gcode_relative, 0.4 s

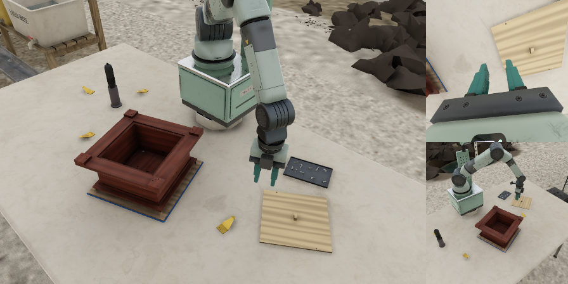R 266 414 883, 0 -1 -100, -42 91 -1, 36. Camera 862 762 1583, -56 -52 -64, -68 73 0

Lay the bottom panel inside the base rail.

G91 G1 X-26.1 Y77.4 Z-41.0 A0.1 B0.2 C4.4 S36.0
